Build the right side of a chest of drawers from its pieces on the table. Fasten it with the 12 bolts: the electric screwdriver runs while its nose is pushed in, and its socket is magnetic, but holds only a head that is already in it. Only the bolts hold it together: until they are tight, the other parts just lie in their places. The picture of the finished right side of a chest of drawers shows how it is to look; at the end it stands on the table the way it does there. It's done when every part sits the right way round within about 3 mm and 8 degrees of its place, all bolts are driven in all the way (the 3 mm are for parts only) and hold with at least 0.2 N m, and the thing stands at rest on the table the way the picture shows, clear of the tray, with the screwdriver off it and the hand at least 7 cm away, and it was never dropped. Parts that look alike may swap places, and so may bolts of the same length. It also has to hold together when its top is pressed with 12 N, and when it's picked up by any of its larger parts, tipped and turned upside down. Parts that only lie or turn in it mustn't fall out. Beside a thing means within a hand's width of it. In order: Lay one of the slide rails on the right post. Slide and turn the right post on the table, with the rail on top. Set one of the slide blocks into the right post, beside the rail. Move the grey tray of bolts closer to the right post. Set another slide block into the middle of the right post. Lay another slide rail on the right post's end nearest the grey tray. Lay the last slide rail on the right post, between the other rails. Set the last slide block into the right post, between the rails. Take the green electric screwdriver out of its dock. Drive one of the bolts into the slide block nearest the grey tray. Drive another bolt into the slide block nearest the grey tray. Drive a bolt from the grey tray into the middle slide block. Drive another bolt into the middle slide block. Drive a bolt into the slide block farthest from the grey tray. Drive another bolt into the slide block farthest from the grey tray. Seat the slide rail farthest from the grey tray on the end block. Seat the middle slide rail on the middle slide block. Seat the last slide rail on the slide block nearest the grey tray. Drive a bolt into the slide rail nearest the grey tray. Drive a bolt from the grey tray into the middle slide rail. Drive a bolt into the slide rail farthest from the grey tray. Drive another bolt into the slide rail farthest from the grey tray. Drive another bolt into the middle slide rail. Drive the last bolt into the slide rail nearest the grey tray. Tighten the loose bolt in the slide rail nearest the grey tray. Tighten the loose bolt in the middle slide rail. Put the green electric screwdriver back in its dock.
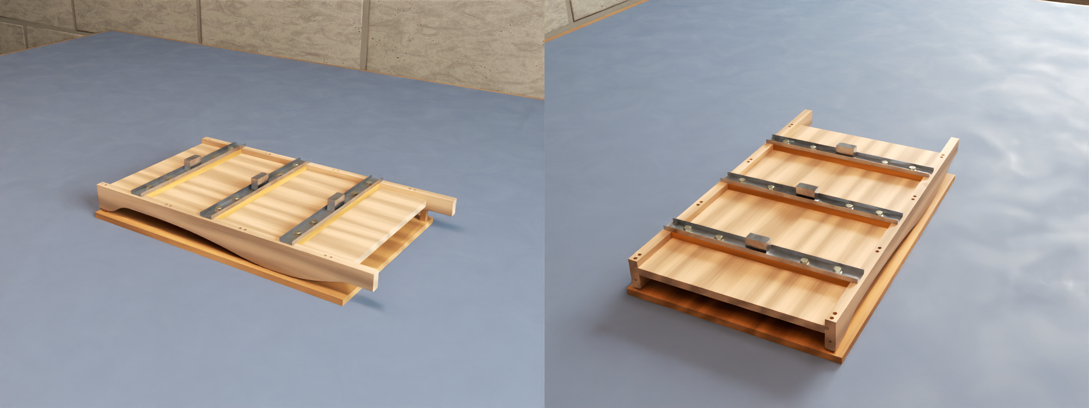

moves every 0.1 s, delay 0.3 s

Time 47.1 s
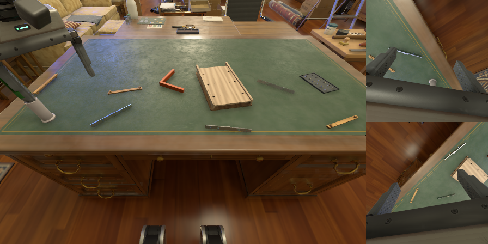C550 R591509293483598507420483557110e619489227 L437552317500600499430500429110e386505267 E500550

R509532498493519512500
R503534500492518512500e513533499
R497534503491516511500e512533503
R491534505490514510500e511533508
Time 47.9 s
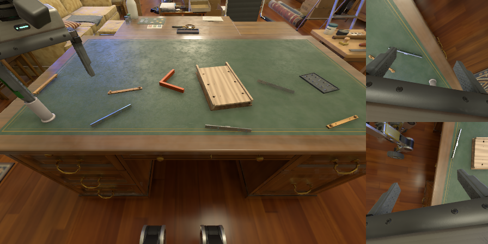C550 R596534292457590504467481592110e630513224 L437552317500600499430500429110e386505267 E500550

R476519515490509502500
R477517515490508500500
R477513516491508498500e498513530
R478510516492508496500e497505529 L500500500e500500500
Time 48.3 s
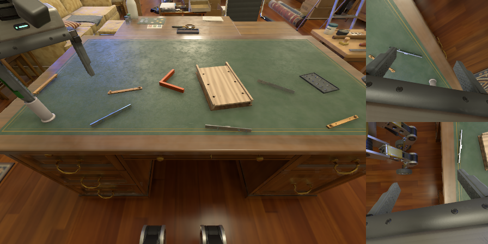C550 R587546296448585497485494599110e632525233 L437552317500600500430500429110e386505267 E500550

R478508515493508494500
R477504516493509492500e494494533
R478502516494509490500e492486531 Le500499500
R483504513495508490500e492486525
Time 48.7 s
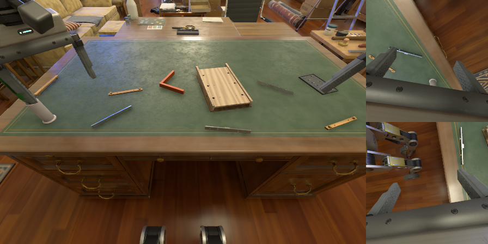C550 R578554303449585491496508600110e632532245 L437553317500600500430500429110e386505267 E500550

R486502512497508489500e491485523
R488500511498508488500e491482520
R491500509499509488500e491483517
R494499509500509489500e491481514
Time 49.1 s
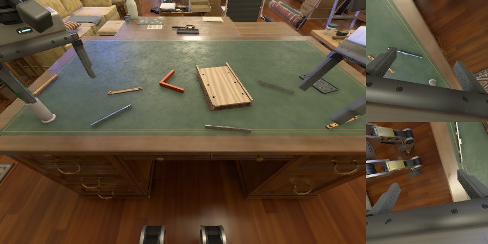C551 R569555309460591489511517598110e628527258 L437553317500600499430500429110e386505267 E500550

R496499508500509489500e491481512
R497499508501508489500e491481510
R499498507502508490500
R501497506502508491500e493484505
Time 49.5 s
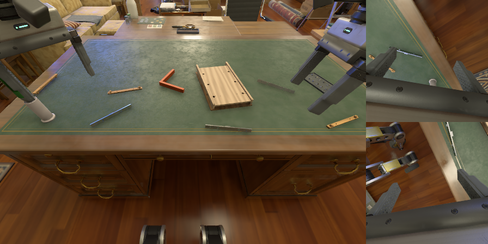C550 R564554313475596491526515595110e624519265 L437552317500600500430500429110e386505267 E500550

R502497505502507492500e493483503
R502497505502506493500
R502498504502505494500e495489502
R502498503502504495500
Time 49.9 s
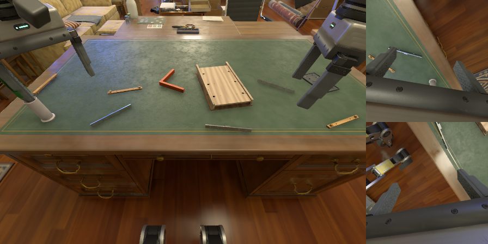C550 R564553316489599496540508591110e621511269 L437552317500600499430500429110e386505267 E500550

R502498502502503497500
R502499501501502498500e499495500
hold
hold
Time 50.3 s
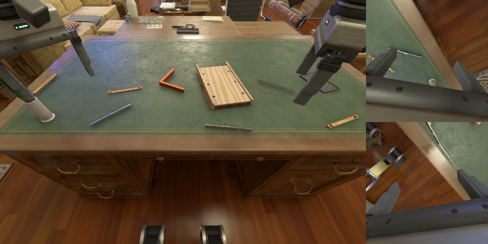C550 R565552318498600500548501588110e618506270 L437552317500600500430500429110e386505267 E500550

hold
hold
hold
hold
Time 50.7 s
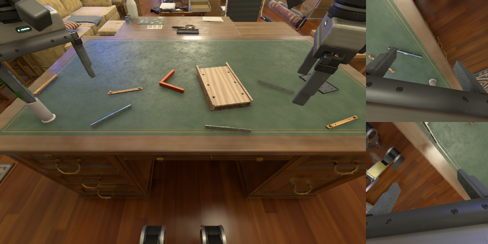C550 R565553318500600501549499587110e618506270 L437552317500600499430500429110e386505267 E500550

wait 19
R500500500500500500460
R498504502500499500460
R496510505500497500460
R493520508500494500460
R491529512500492500460
R486538515500490500479
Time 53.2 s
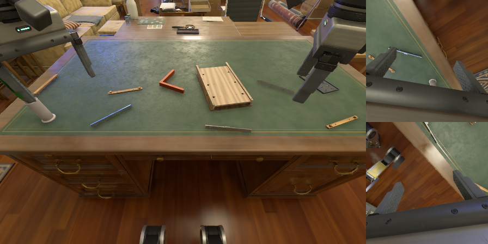C550 R565553319500600501549499587079e618506270 L437552317500600499430500429110e386505267 E500550

R482544516500487500500
R480547517500486500500e483511524
R481547519500487501500
R483546518500488501500
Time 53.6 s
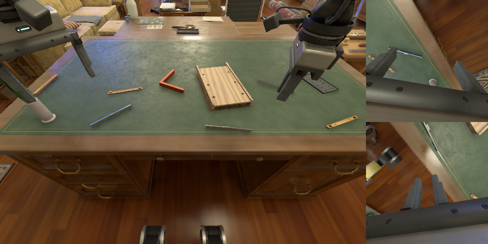C550 R560565324500600500538500592019e615509276 L437552317500600499430500429110e386505267 E500550

R485545515501490500500
R490540510501493500500
R494533506501495501500
R498523503
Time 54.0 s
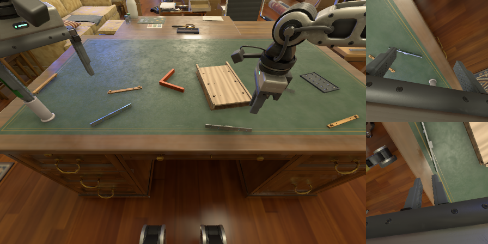C551 R552585331500600499519501598019e607514287 L437551317500600500430500429110e386505266 E500550

R499514501e496503504
R499507501500500500500
hold
hold
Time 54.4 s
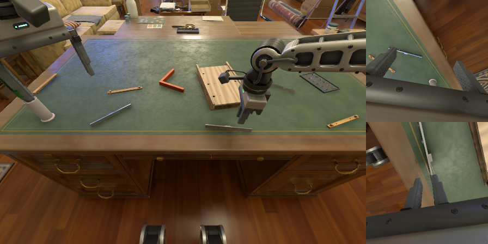C550 R549599334500600500511500599019e603521292 L437551317500600500430500429110e386505267 E500550

hold
hold
hold
hold
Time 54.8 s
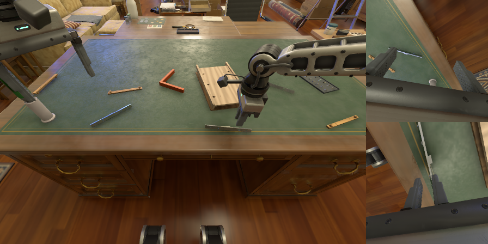C550 R549602334500600500511500599019e602521293 L437552317500600499430500429110e386505267 E500550

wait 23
R500501500
R501504500
R501509501
R501515502
R500520503
R501520502
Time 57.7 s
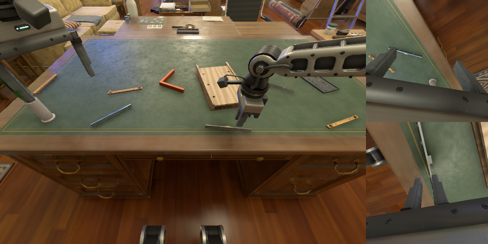C550 R549603334500600500511500599019e602522293 L437552317500600499430500429110e386505267 E500550

R502517502501499500500
R501514500
R500510500
R500507500
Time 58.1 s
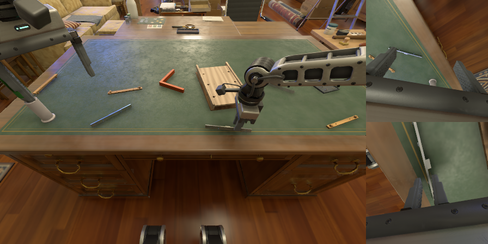C550 R550611335500600500511500599019e601526294 L437552317500600499430500429110e386505267 E500550

R501504500
R501502500
hold
R500500500500500500480
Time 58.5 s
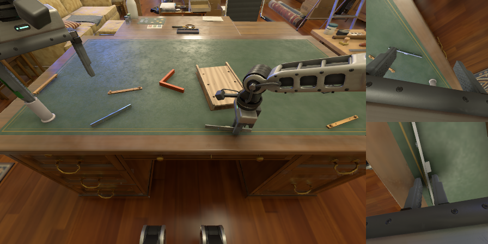C550 R550615335500600500510500599019e601528295 L437552317500600499430500429110e386505267 E500550

hold
hold
hold
hold
hold
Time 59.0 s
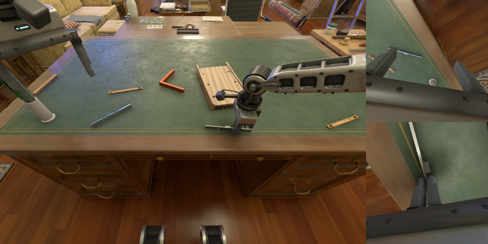C550 R550615335500600500511500599003e601528294 L437552317500600499430500429110e386505267 E500550

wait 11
R500499500 L500500500500500500460
R500494500 L502500501500498500460
R499487499 L504499502499495500460
R499478500 L506498503497491500460
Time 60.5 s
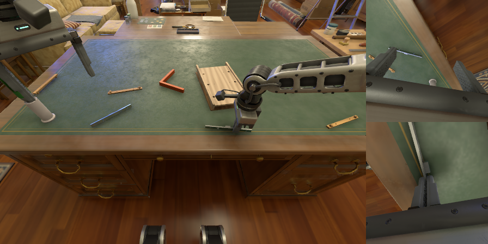C550 R550615335500600500510500599003e601528294 L437552317500600499430500429110e386505267 E500550

R499471501 L508497503496488500460
R498466502501499500500 L510496504495486499500
R496465501502498501500 L511496505494484499500
R490470501504495502500e502484495 L512496505494483499500
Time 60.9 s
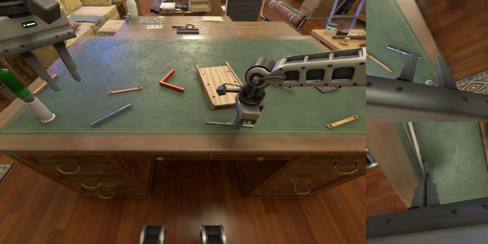C550 R550608335499600501511499599003e602526294 L439551318501600497438498422024e387504268 E500550

R484477500506492503500 L512496505494482500500e512492510
R479483500509490504500 L511496505495482500500
R475486501511488506500 L511496505495483499500
R473489501512487507500 L511497505494483499500
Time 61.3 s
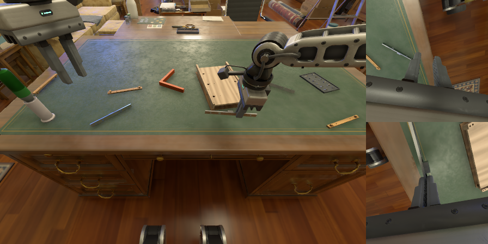C550 R546594336497600505505495600003e603518291 L444549320504599488458491410024e392501273 E500550

R473489501512487506500 L512496505494483499500
R474489501512488506500 L512495504494483499500
R473488501512488507500 L512495505495482499500
R473488501512487507500 L512495506495482499500
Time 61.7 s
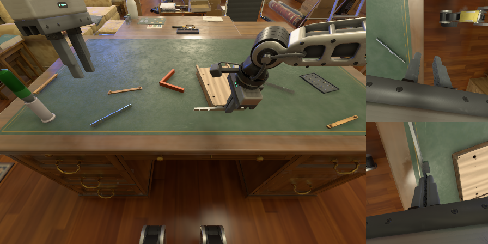C550 R536588336486597520488478597003e604516290 L449548322508598481483483403024e396499277 E500550

R473487500512487506500 L512496506494483499500e510495505
R473487500512487506500 L512497506494483499500
R473487500512487506500 L512496506495483500500
R474488499512487506500 L512496505494483500500
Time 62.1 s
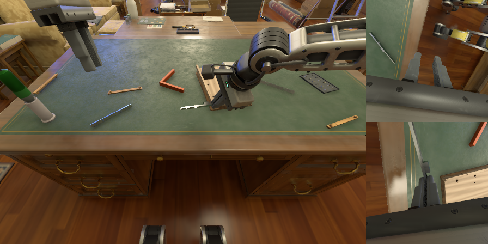C550 R524583336472590533473460587003e604517290 L454546324516596476509474404024e400498281 E500550

R474488498512487507500e498501502 L512496505494483499500
R472488498512487507500 L511496505495482499500
R471487499512487506500 L511497505495482499500
R472487499512487506500 L512497507494483499500
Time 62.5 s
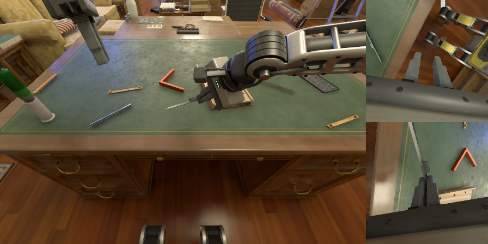C550 R512577336457580542462442572003e603517291 L459544327523593472533466412024e404496283 E500550

R473487499512487506500 L512496507494483499500
R474486499512487506500 L512496507494483499500
R475486498512488506500 L511496507495483499500
R477488498511489506500 L511497507495483499500
